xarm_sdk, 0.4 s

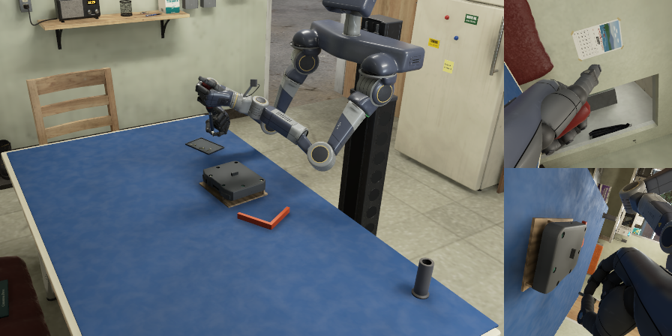R 521 -185 912, 74 48 -48, -57 82 -7, 0, tips 18 39 106, 19 52 108, 7 45 62, -10 43 56, -22 42 51. L 571 -186 1139, 32 -85 42, -95 -32 7, 0, tips 69 -94 79, 21 -47 90, 5 -36 80, -11 -30 66, -28 -39 73. Base. Camera 1361 1496 1728, -46 -76 -45, -86 51 2
right.set_servo_cartesian([520.7, -184.9, 911.8, -172.2, 61.0, -138.1])
right.set_gripper_position(0)
right.move_thumb(17.7, 39.2, 106.2)
right.move_index(19.2, 51.9, 108.2)
right.move_middle(7.0, 44.9, 62.5)
right.move_ring(-9.9, 42.7, 56.1)
right.move_little(-22.0, 42.0, 50.9)
left.set_servo_cartesian([571.3, -186.0, 1138.6, 9.3, -64.9, 100.2])
left.set_gripper_position(0)
left.move_thumb(68.6, -93.8, 79.0)
left.move_index(21.5, -46.7, 89.8)
left.move_middle(5.2, -35.8, 79.9)
left.move_ring(-10.8, -30.1, 66.3)
left.move_little(-27.5, -39.2, 72.7)
base.move(0.0, 0.0, 0.0)

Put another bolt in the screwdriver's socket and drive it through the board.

right.set_servo_cartesian([520.5, -185.0, 911.9, -172.2, 61.0, -138.2])
right.move_thumb(21.6, 60.2, 92.0)
right.move_index(24.2, 31.0, 89.2)
right.move_middle(6.9, 45.0, 62.8)
right.move_ring(-10.1, 43.0, 56.6)
right.move_little(-21.6, 42.0, 50.8)
left.set_servo_cartesian([572.1, -188.3, 1133.0, 10.2, -65.2, 100.2])
left.set_gripper_position(2)
left.move_thumb(64.8, -95.2, 79.6)
left.move_index(21.5, -45.0, 85.1)
left.move_middle(5.2, -37.0, 73.7)
left.move_ring(-11.2, -31.6, 61.9)
left.move_little(-27.5, -39.4, 70.4)
base.move(-0.2, 0.2, 0.0)
